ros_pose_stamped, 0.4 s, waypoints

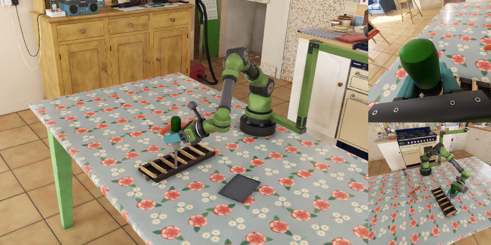R 545 74 147, 44 -77 -45, -86 -50 1, 42. Camera 1245 1129 814, -53 -73 -43, -82 58 2
pose: {position: {x: 0.5448, y: 0.0742, z: 0.1472}, orientation: {x: 0.740, y: -0.424, z: 0.451, w: 0.264}}
gripper: {position: 0.0422}

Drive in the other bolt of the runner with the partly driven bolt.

pose: {position: {x: 0.5449, y: 0.0741, z: 0.1432}, orientation: {x: 0.739, y: -0.425, z: 0.452, w: 0.263}}
gripper: {position: 0.0326}
